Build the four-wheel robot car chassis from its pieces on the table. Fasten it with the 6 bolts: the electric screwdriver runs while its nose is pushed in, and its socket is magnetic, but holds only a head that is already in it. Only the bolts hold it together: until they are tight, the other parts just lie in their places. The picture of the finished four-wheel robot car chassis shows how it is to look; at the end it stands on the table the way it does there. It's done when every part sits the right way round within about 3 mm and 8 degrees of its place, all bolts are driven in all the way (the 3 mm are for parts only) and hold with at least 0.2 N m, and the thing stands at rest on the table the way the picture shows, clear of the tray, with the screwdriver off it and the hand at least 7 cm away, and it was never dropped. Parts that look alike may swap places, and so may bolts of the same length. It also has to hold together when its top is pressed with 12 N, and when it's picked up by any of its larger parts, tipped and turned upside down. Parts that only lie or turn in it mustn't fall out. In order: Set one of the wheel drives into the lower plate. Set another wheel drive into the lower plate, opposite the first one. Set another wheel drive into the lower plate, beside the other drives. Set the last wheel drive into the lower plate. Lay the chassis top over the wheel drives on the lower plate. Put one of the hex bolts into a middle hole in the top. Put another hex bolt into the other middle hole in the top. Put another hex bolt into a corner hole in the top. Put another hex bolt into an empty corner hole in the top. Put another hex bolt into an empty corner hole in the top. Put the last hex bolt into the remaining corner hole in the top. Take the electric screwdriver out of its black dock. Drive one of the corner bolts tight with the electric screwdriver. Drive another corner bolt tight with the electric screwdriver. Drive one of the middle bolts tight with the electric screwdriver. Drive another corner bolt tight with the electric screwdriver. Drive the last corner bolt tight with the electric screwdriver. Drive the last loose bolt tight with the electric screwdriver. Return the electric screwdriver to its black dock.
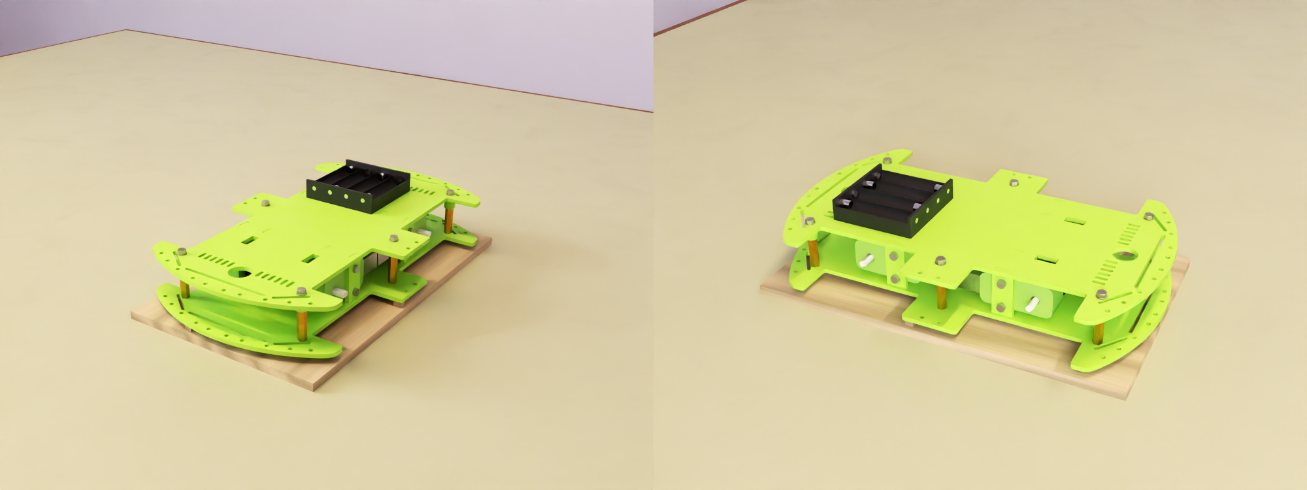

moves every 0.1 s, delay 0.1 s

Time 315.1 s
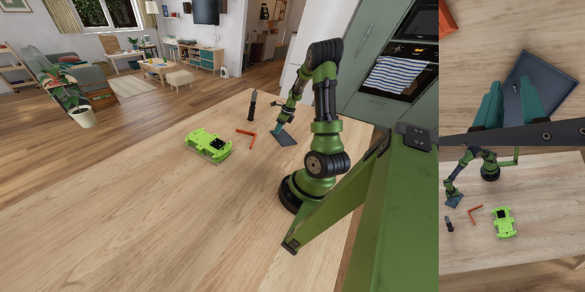C543 R585633422485599499561510578026e573524369

R500508501
R500509500
R500508500
R500508500
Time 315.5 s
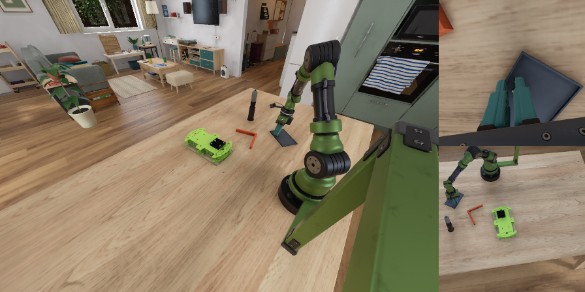C543 R585636422485599498561510578012e573525371

R500506500
R500504500
R500502500
hold
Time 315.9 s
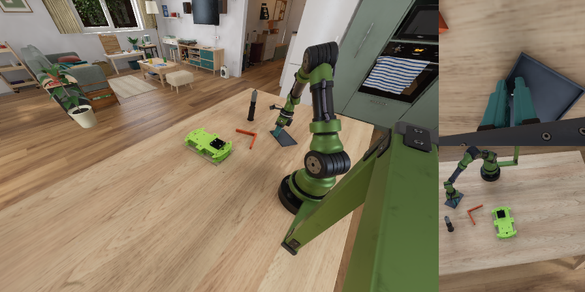C543 R585638422485599499561510578012e573526372

R500500500500500500488
hold
hold
hold
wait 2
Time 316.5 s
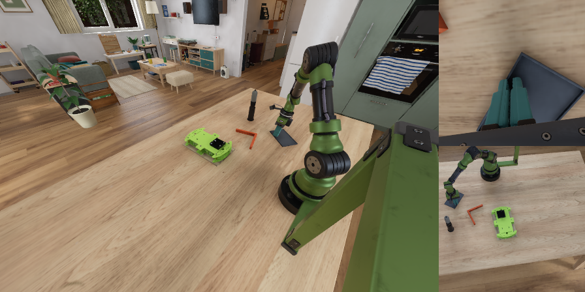C543 R585638422485599498561510578006e573526372

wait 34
R500498500
R500489500
R496480501501499501500
R485476503501497505500
R472477505501494509500
